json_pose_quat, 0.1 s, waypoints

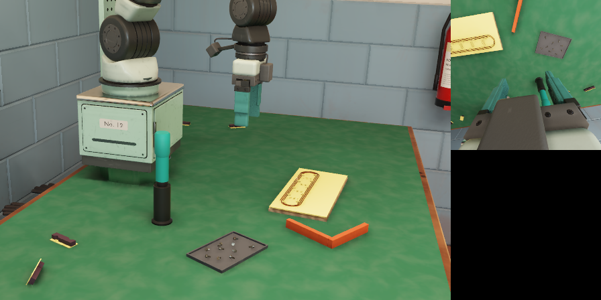R 359 -245 260, 0 0 -100, -7 -100 0, 80. Camera 577 -1385 552, -21 93 -31, 97 24 4
{"arm": {"position": [0.359, -0.245, 0.260], "rotation": [0.001, -0.999, 0.037, 0.000], "gripper": 0.080}}

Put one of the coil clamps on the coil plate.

{"arm": {"position": [0.343, -0.289, 0.241], "rotation": [-0.001, -0.999, 0.046, -0.001], "gripper": 0.073}}
